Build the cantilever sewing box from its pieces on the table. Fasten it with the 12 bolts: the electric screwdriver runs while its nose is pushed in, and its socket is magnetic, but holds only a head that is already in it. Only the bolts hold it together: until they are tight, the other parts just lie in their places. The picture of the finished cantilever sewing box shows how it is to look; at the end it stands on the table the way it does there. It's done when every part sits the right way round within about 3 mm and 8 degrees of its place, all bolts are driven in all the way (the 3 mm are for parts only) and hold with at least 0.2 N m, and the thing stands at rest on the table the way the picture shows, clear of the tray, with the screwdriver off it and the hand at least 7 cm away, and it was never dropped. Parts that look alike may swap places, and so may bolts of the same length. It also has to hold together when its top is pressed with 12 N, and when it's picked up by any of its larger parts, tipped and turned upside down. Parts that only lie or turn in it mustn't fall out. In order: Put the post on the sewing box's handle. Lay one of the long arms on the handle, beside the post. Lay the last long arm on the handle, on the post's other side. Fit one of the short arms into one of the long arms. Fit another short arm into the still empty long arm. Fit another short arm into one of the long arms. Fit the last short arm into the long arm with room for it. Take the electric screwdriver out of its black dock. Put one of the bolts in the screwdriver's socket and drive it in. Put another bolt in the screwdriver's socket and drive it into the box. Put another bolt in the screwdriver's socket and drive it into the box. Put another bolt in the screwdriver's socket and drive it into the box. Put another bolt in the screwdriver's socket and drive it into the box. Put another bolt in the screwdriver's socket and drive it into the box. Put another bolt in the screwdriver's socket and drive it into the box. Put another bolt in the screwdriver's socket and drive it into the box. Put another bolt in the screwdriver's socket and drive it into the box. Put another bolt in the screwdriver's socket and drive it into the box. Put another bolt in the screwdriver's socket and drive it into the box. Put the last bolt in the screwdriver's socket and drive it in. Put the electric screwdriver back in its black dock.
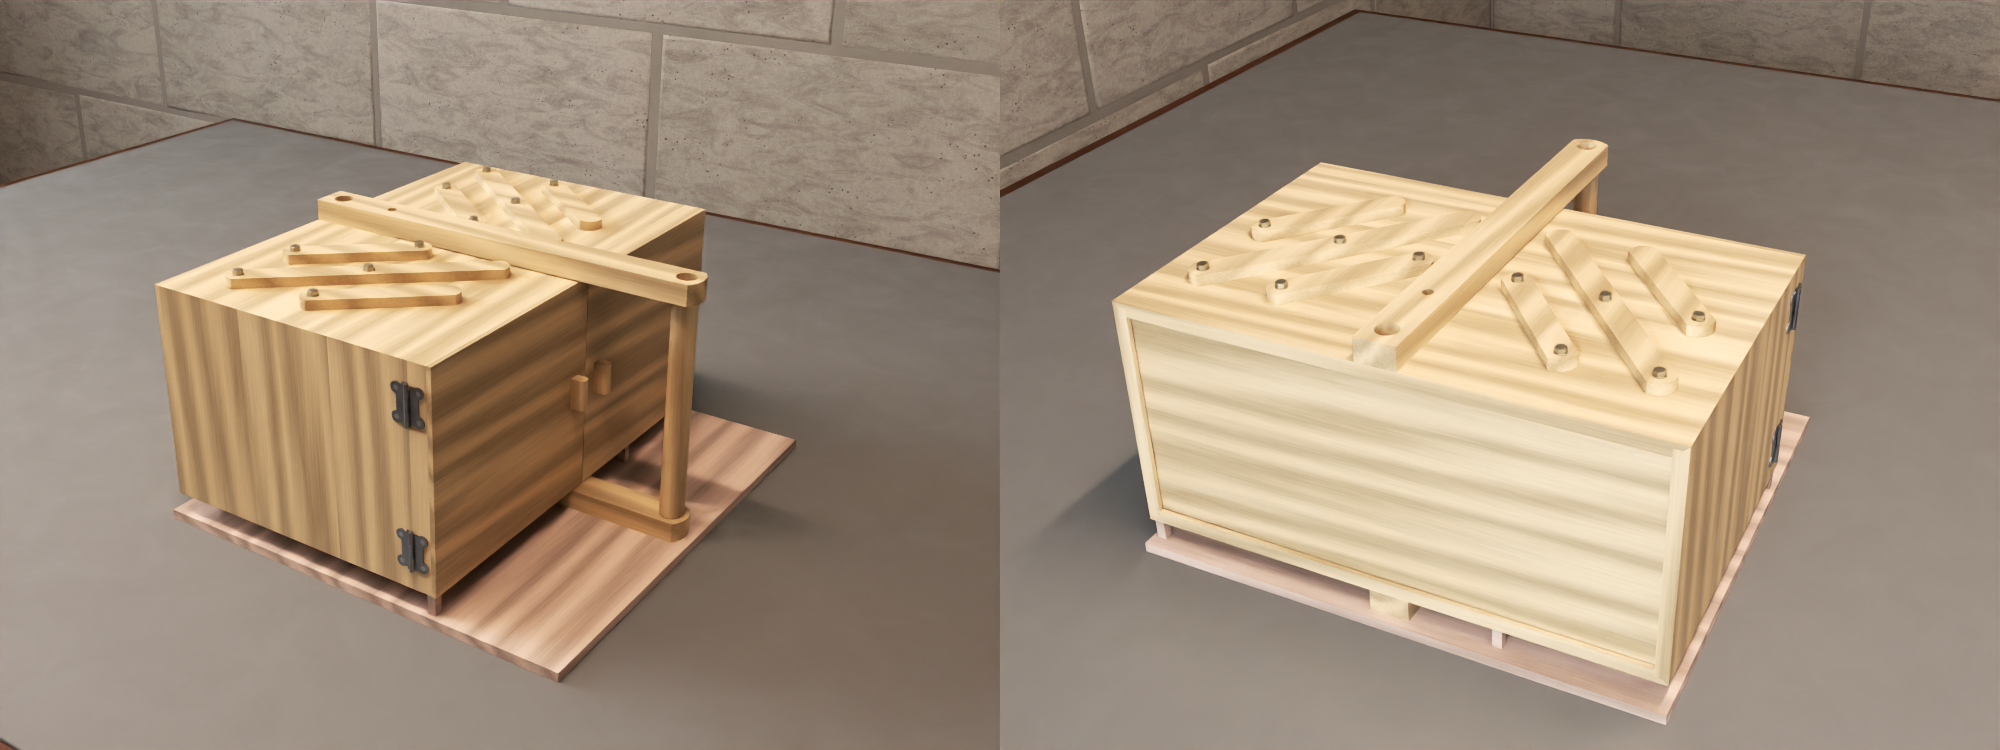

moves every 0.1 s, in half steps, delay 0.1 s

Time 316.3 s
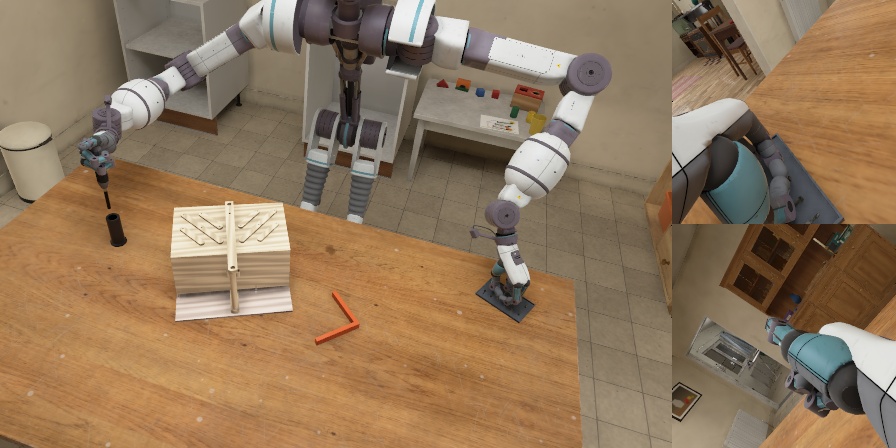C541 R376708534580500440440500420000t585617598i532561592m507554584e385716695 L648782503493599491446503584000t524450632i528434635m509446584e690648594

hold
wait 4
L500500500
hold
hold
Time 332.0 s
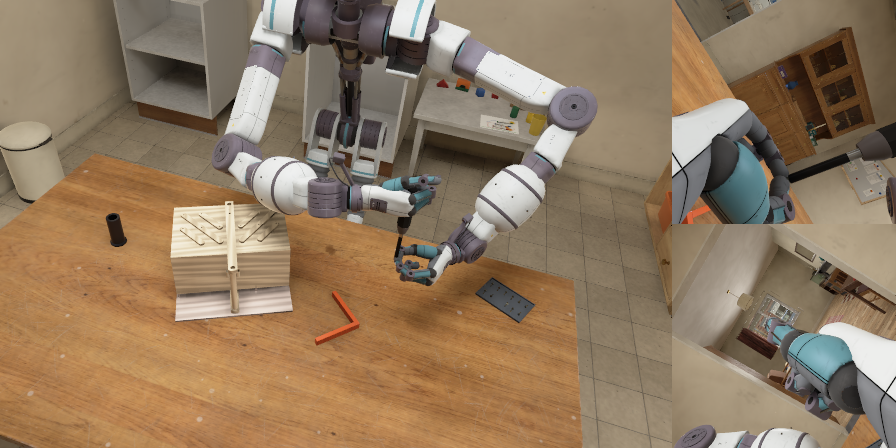C541 R573677495583492555555498416000t585617598i532559591m507551581e448721571 L558729482401488501502489599000t524450633i528434635m509445582e673659560

R510498493499528498500 Lm500500498
Ri501500496 Li500502499m500500499
Lt502497499
Lm500500501
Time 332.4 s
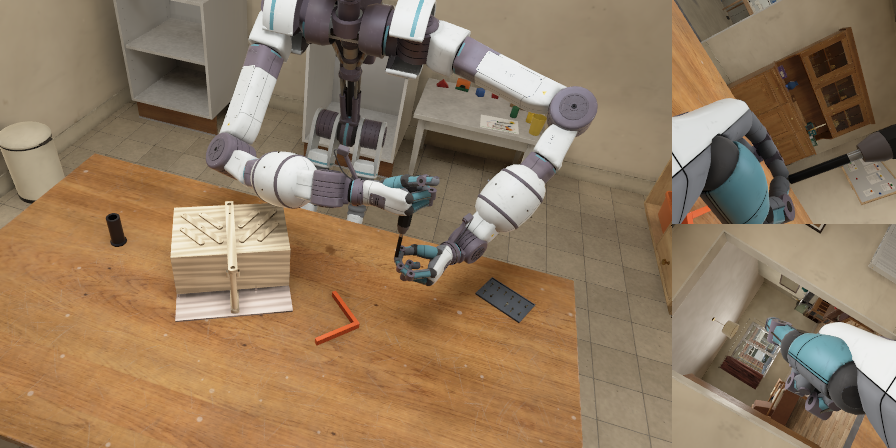C541 R575676493591491541541497409000t585617598i532559591m507551580e443723574 L558729482401488501502489599000t524450632i528435635m509445580e673659561

hold
Ri500500496 Lm500500501
Lm500500501
R503500495500512500500
R507502488501528502500
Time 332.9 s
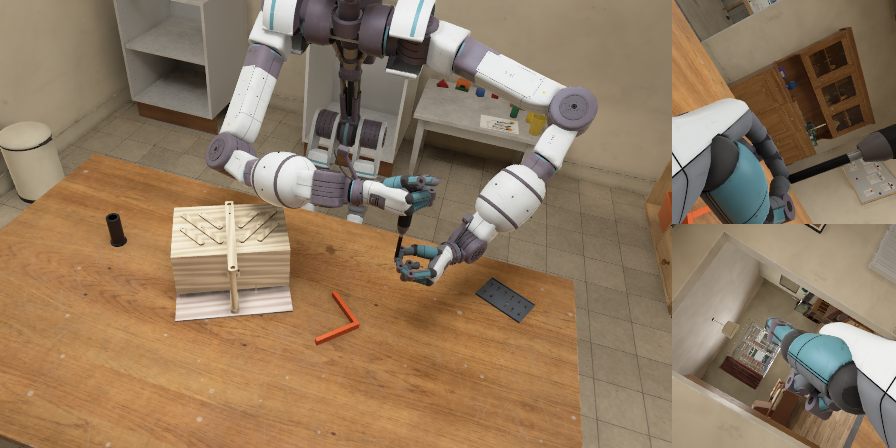C541 R575677493591491540540497408000t585617598i532559591m507551580e443723575 L558729482401488501502489599000t524450633i528435635m509445582e673659561

R507502488500532500500e444462488
R505500490502528499500e449456482
R503500491502524499500
R506500492500522500500 L499498498501498498500
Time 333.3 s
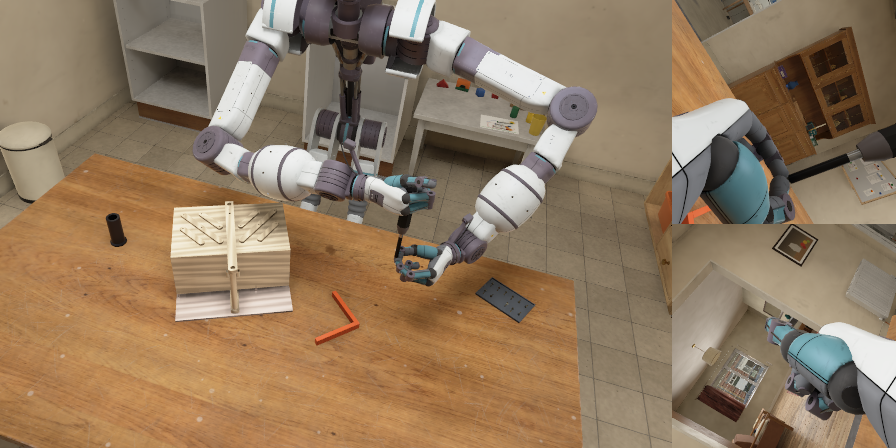C541 R577677490597492521521497402000t585617598i532559591m507551580e435717573 L558729482401488501502489599000t524450633i528434635m509445582e673659561

R508500491500524500500
R507500489500530500500 L501498502
R505500484501534498500i500500496
R502500480501540498500
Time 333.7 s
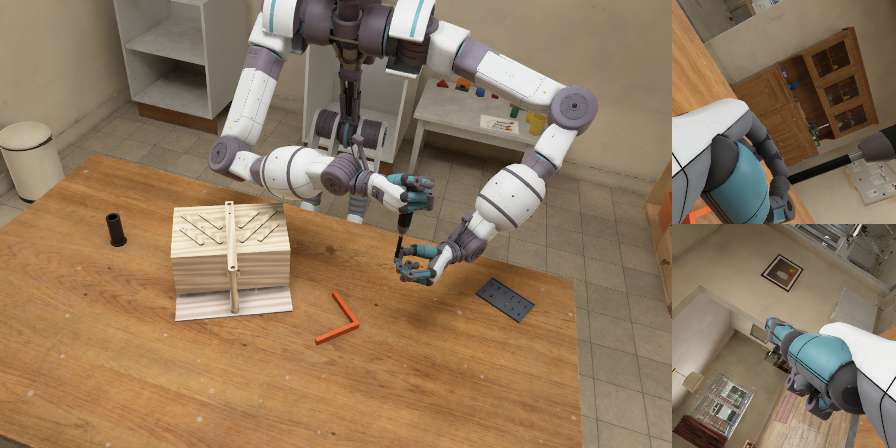C541 R578677487600492504504496400000t585617598i532559591m507551580e443728579 L558729482401489500501488599000t524450633i528434635m509445582e673659561

R502502479502542499500e647582583
R501504477502544499500e630558571
R499502477500544500500e619540560
R499504477500544500500e618532558
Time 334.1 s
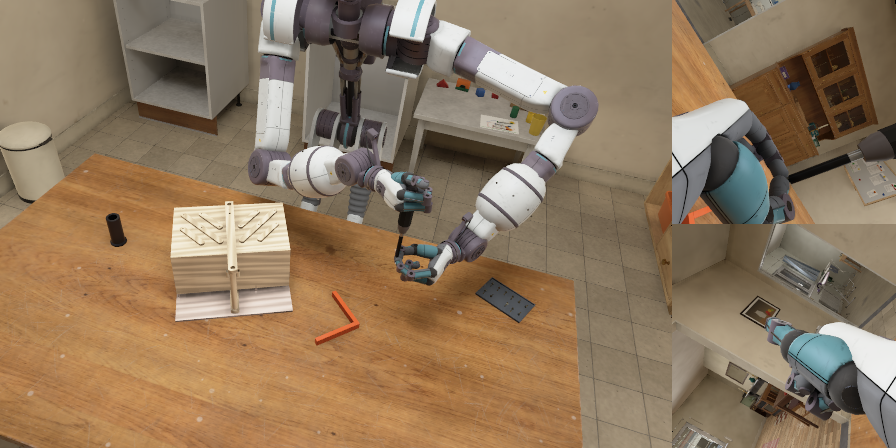C541 R578676481597491476476497403000t585617598i532559591m507551580e470745594 L558729482401489500501488599000t524450633i528434635m509445582e673659561

R500500485500532500500e570514531
R502498499499502498500i500500496e456484474 L502498499
R500500508502482499500e384464437 L500500500501500498500
R492502502502484499500m500501496e402466446 L496502499503502495500
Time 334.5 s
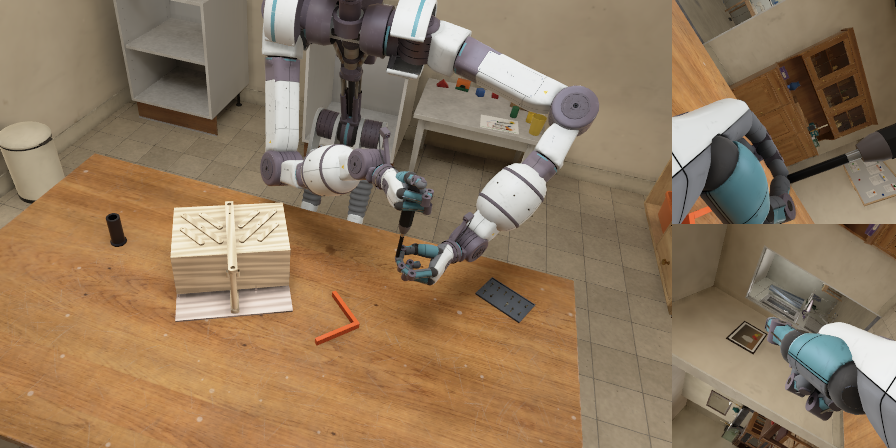C541 R579676479593491465465496407000t585617598i532558591m507551580e479747598 L559729482401489500501488599000t524450633i528434635m509445582e673659561

R494500500502492499500 L496500499505502494500i500503499
R501494502e474484483 L502498501503500495500t501496498m500500499
R505490503m500501495e480484483 L505498503501500496500m500500498
R502488501e482484482 Li501503498
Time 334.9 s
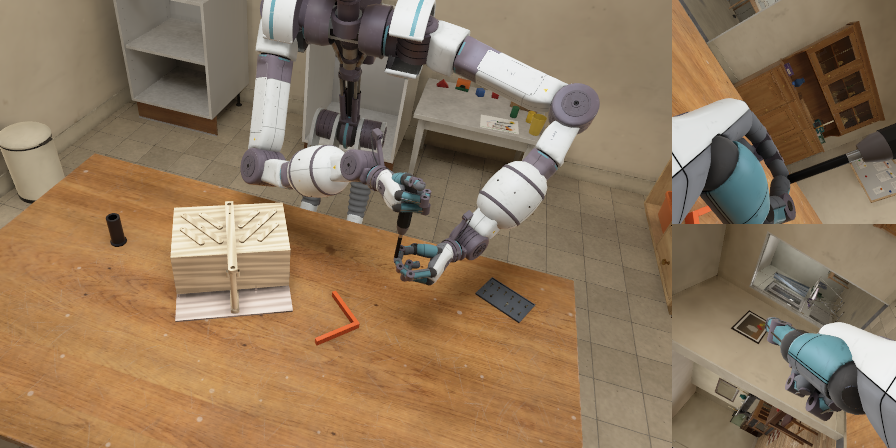C541 R578676480595491470470497405000t585617598i532558590m507550580e465742591 L558729482400492500501486599000t525450633i528434636m509445581e674658562

R499484498 L498502501501500498500m500499498
R498476499e490484480 Lt500497499
R501476502 Li500502499m500500501
R501486502 Li500502500
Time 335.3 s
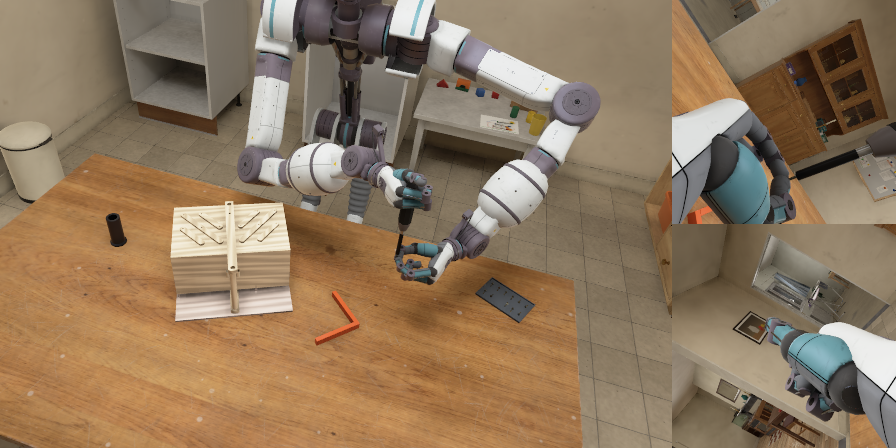C541 R578673480595490470470497405000t585617598i532558590m507550579e463740588 L558729482400494500501486599000t525449633i528436634m509444579e675657563

Lt500497498i500502499
R500498500501500504500 L500502500i500503499m500500499
hold
L500500500
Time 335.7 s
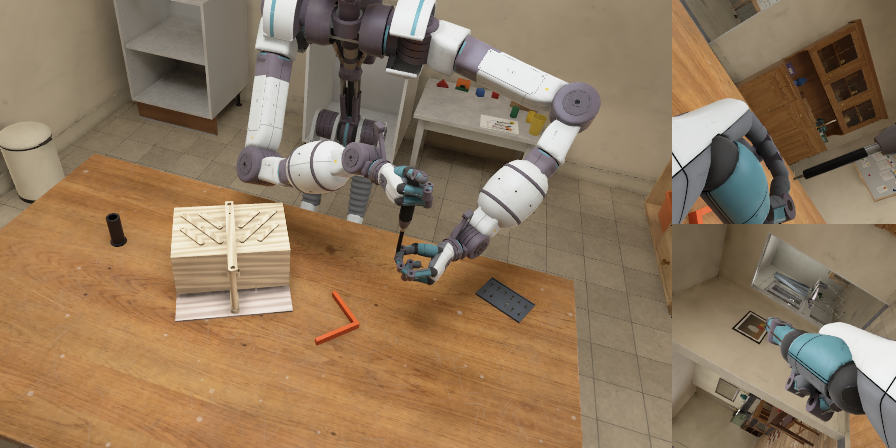C541 R578672480595491470470497405000t585617598i532558590m507550579e463739587 L558729482400494500501486599000t524450633i528436634m509445580e675657563

hold
Lt500496498
hold
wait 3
Lm500500501
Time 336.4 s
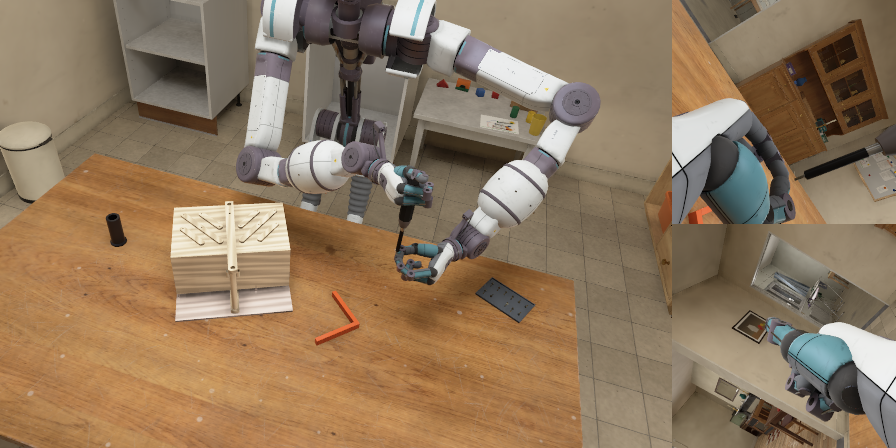C541 R578672480595491470470497405000t585617598i532558590m507550579e462739586 L558729482400494500501486599000t524450633i528436635m509445580e675657563

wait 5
R498496499
R493494498503502503500 L498500501
R479494492507504504500 L490502501499502498500t500498499i500501500m500500502
R460498487511504507500 L477504501500504494500t500501499i500497500m500499505
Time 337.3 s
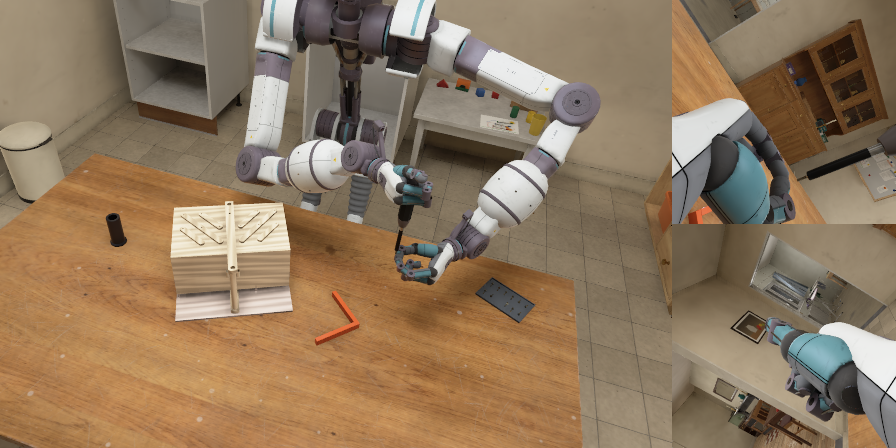C541 R577671479595492469469498405000t585617598i532558590m507550579e462738586 L558729482400494500501486599000t524450633i528436635m509445580e675657563

R437508479516504510500e438476483 L456510501501510489500t500504500i499494501m500501506
R419516475522504510500e421468480 L433516500501514483500i499494501
R406522472526504511500e406462481 L415524501501518477500m500500507
R400522474526500511500 L405524504502518472500m500500506e461494447
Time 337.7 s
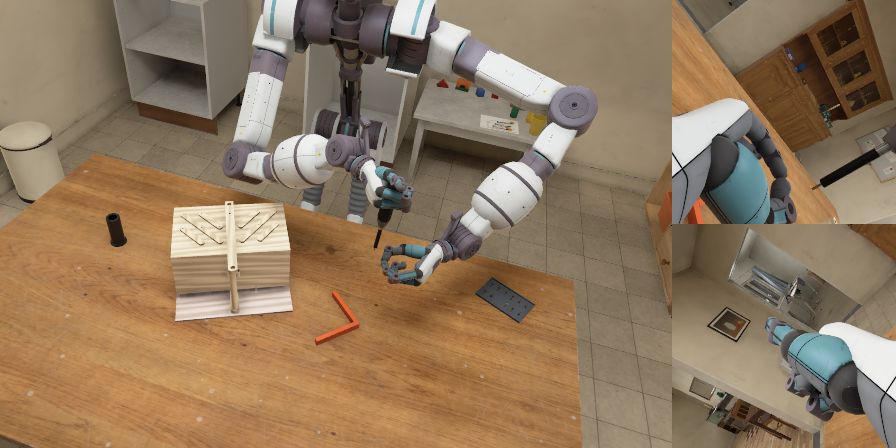C541 R564674475594500466466509406000t585617598i532558590m507550579e452735584 L548733483400503508507485599000t524453633i527430635m509446586e672658558

R400520481526496511500 L402524507501520468500m500501504
R397520486526492511500e381436493 L402522507498520467500m499500502
R397520492523486508500 L408522505496520466500
R396522496521482506500e372426512 L411520504494520466500m500500501
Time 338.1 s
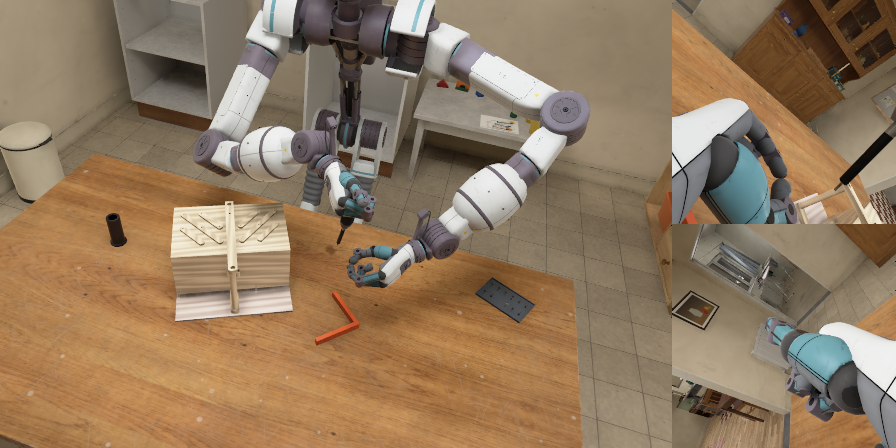C541 R543679471595511470468524408000t585617598i532558590m507550579e432726582 L528739484405523522518482597000t524454633i527430636m508446592e663657547

R408518501514480504500 L428516503493516471500
R426506504509482501500i500500496 L444510501494512475500
R440504508506484500500e430454517 L455510503495510478500
R442504509506484498500 L453506504494510481500
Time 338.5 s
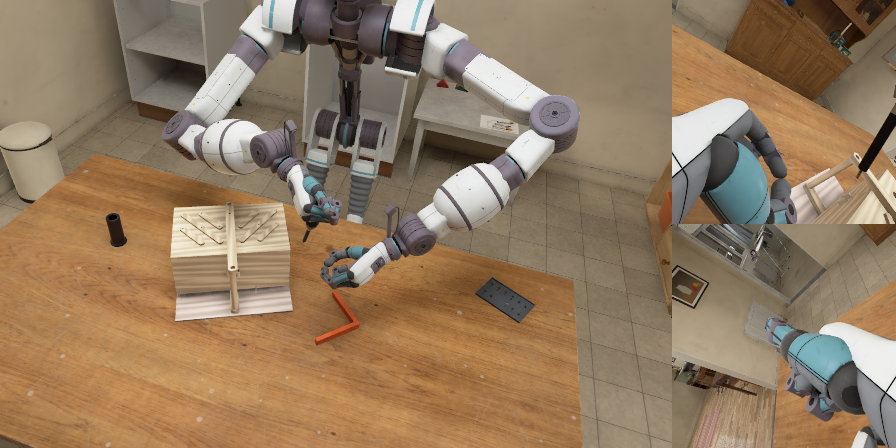C541 R526683472598513483479532408000t585617598i532558590m507550579e410714585 L514743485415543530525482595000t524454633i527430636m509446593e654657539

R430504509503480497500e446474529 L449508505493510477500e494592514
R419504510500476494500e463498536 L446508502490508476500
R410502513495474491500 L441504499487508472500
R403498517490472488500 L432500498484510469500
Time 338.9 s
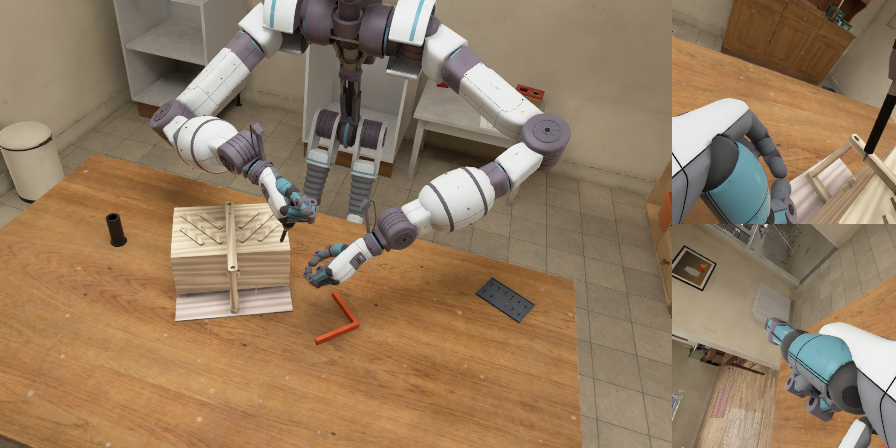C541 R512683475600509497494534406000t585617598i532558590m507550579e400710591 L504745486425557534529482594000t524454633i527430636m509446593e650670539

R400496522485472486500 L430498498483510465500
R404496527480472483500 L430496498483508465500
R413494529476474482500 L434486497481506466500
R417494530473476481500 L440478495479506467500e424482450
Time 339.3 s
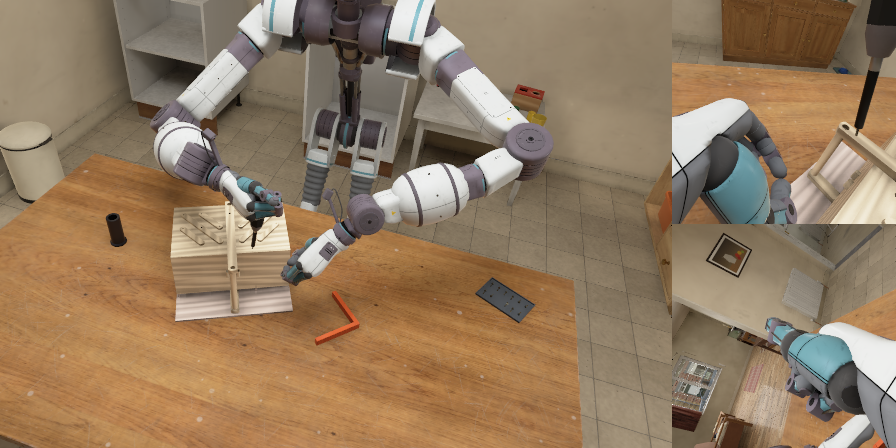C541 R491682480599499515514522404000t585617598i532558590m507550578e397715600 L490746486443576531531486594000t524454633i527430636m509446593e638673531

R425498529474480483500 L443470492477504467500
R434504524476484484500 L443466490475500468500
R449508518481488487500m500502495 L445464492476500470500
R464514513487490491500 L452464494479498473500e424466465
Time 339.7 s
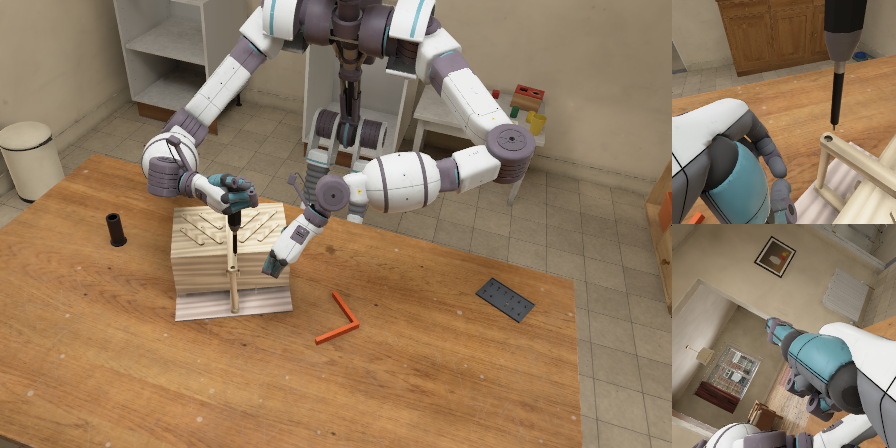C541 R476681486596491527527502404000t585617598i532558590m507550578e402723604 L479740483462591518530494595000t524454633i527430636m509446593e623670521

R481514508493494496500 L467470495485498479500
R495512504m500502495 L478476496490500486500
Ri501500496 L491490499493500492500
hold
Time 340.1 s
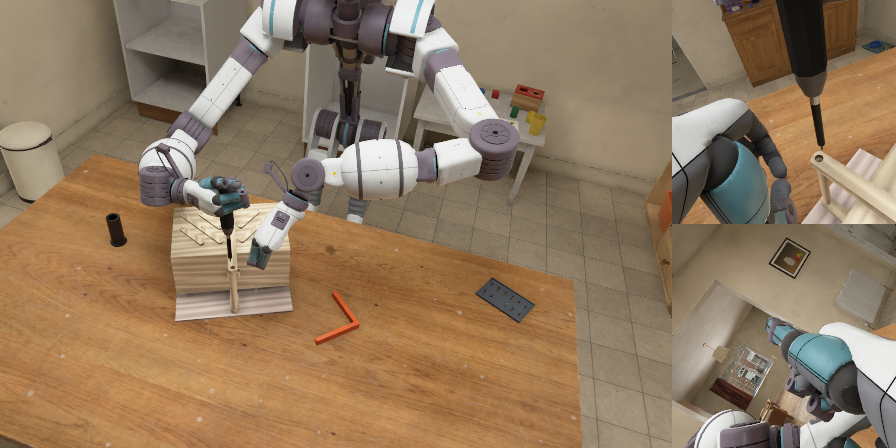C541 R472684488595489530530497405000t585617598i532558590m507549578e405726605 L473735482474596509529499596000t524454633i527430636m509446593e610664516

R502498499
Ri500500496m500502495
R500500500499500502500
hold
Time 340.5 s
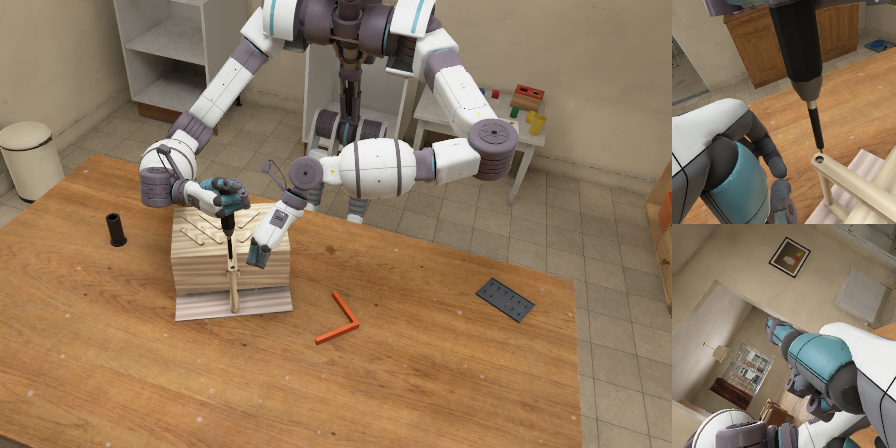C541 R473684488595489531531497405000t585617598i532557590m507549577e405726605 L473735482475597508529500596000t524454633i527430636m509446593e609664515

Ri500500496
hold
hold
Ri500500496
hold
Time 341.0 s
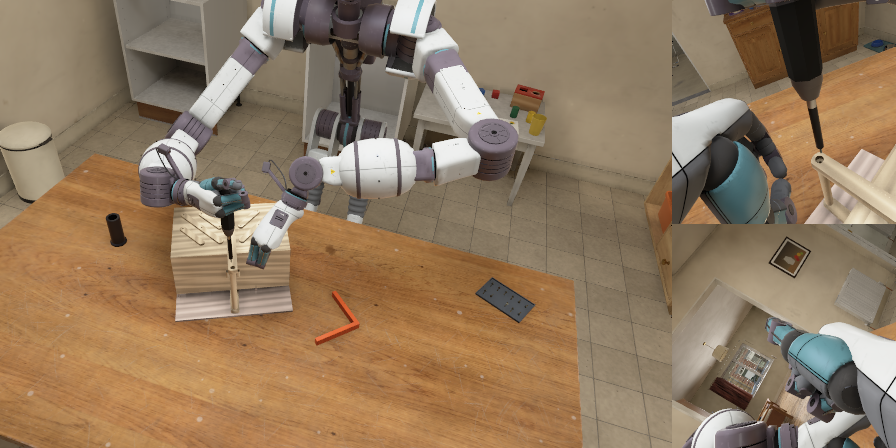C541 R473684488595490531531497405000t585617598i532557589m507549577e405726605 L473735482475597508529500596000t524454633i527430636m509446593e609664515

hold
R502500501
R502504499
R504512499
R506518498
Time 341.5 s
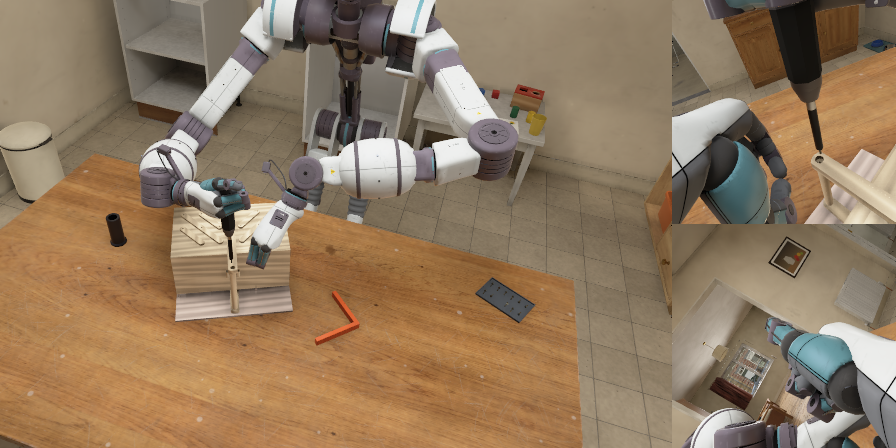C541 R473685488595490531530497405000t585617598i532556589m507549577e406726605 L473735482475597508529500596000t524454633i527430636m509446593e609664515

R506522498
R502520499
R500516500
R500510500
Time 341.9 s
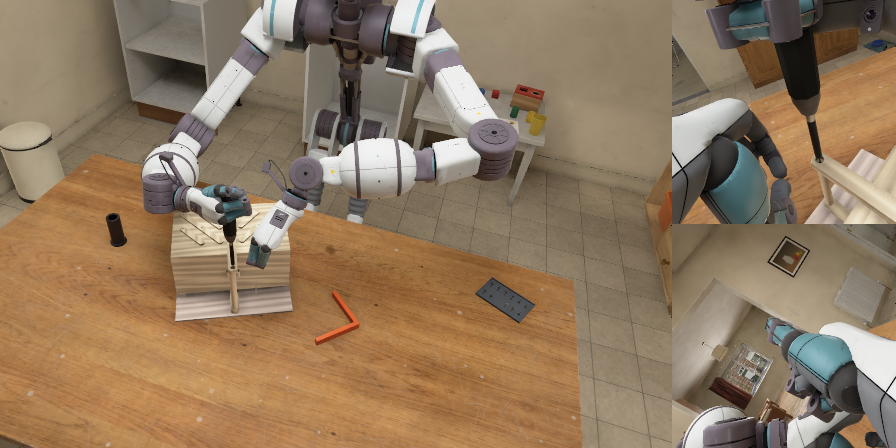C541 R474689487595490531530497405000t585617598i532556589m507549577e407728605 L473735482475597508529500596000t524454633i527430636m509446593e609664515

R500506500
hold
R501502502
Rm500502495
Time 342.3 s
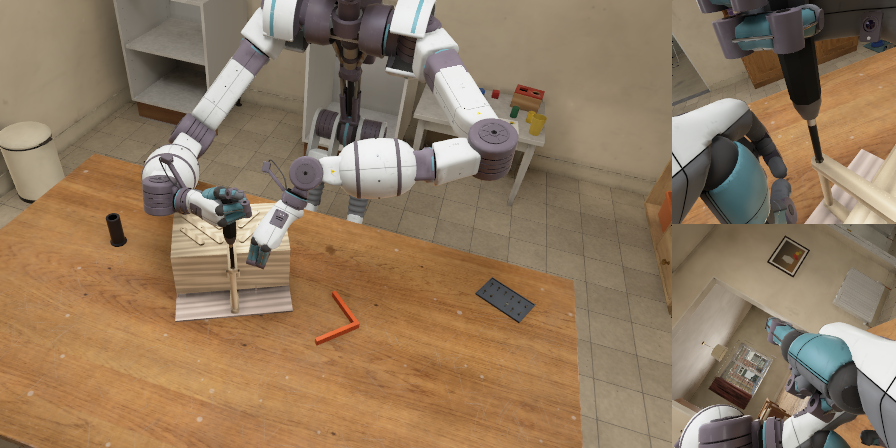C541 R474690487595490531530497405000t585617598i532556589m507549577e408728605 L473734482475597508529500596000t524454633i527430636m509446593e609664515

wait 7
R500498500
R500494500
hold
R498494499
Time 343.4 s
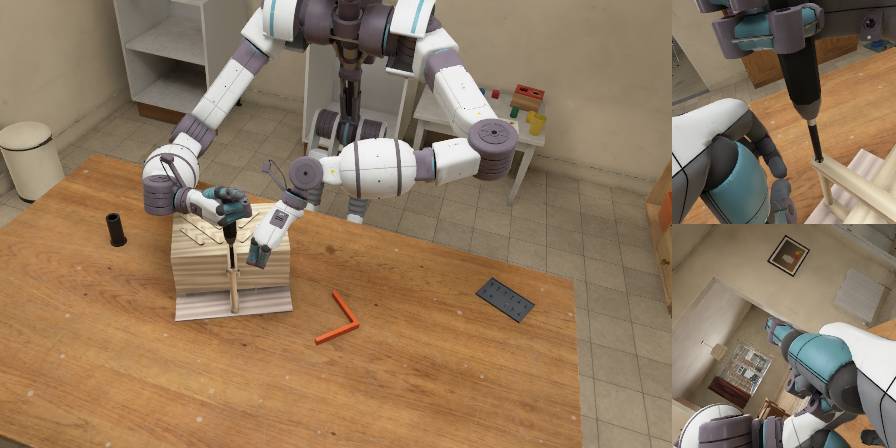C541 R474690487595490531531497405000t585617598i532556589m507549577e407728606 L473735482475597508529500596000t524454633i527430636m509446593e609664515

R498498499
R500500500
R502502501
R502502501
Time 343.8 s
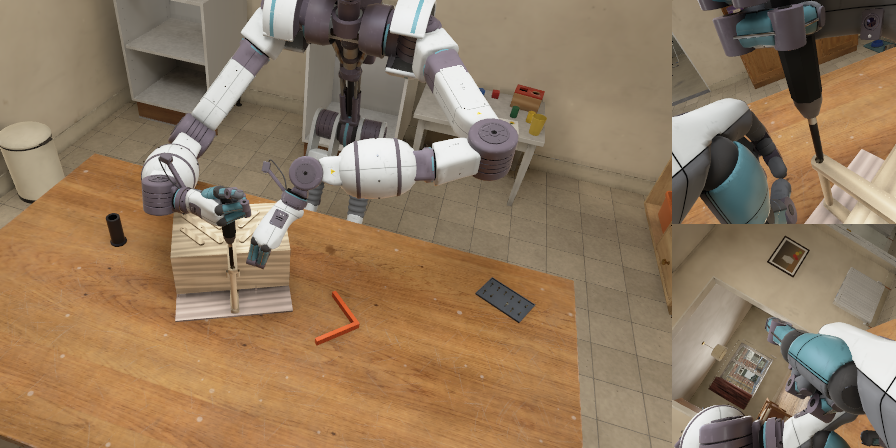C541 R473690487595490531531497405000t585617598i532556589m507549577e407728605 L473734482475597508529500596000t524454633i527430636m509446593e609664515

R500502500
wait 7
R500500500
R500496500
R500494500
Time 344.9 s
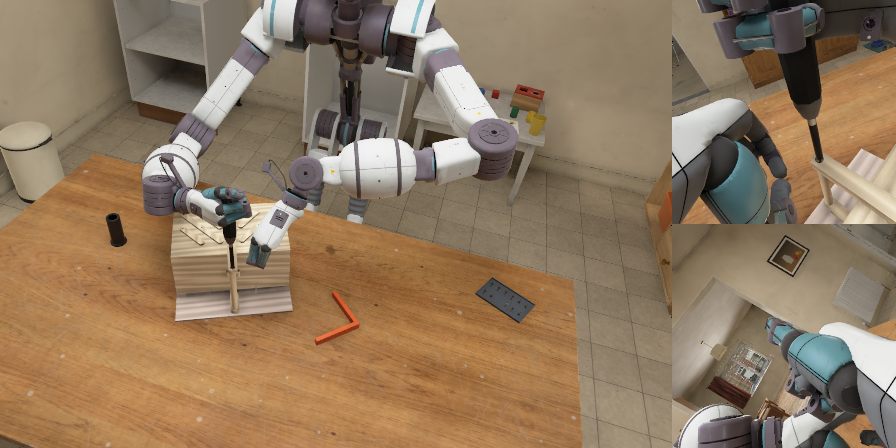C541 R474690487595490531531497405000t585617598i532556589m507549577e407728605 L473735482475597508529500596000t524454633i527430636m509446593e609664515

hold
R502496499
R502500499
R500502500
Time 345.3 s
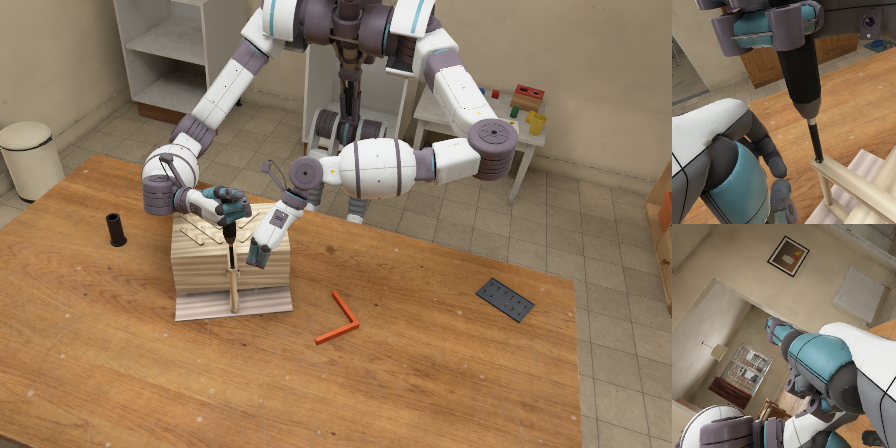C541 R474690487595490531530497405000t585617598i532556589m507549577e408728605 L473734482475597508529500596000t524454633i527430636m509446593e609664515

R500504500
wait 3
R500502500
hold
hold
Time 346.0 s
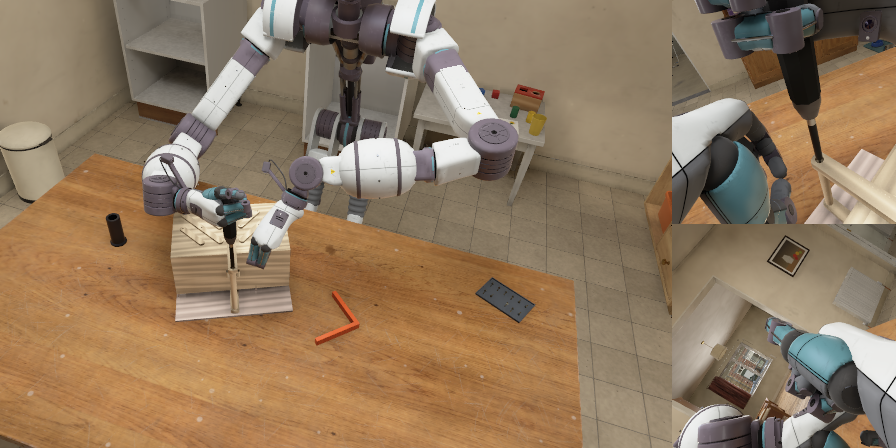C541 R474690487595491531531497405000t585617598i532556589m507549577e408728605 L473735482475597508529500596000t524454633i527430636m509446593e609664515

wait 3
R499498498
R499494498
hold
hold
R500498500
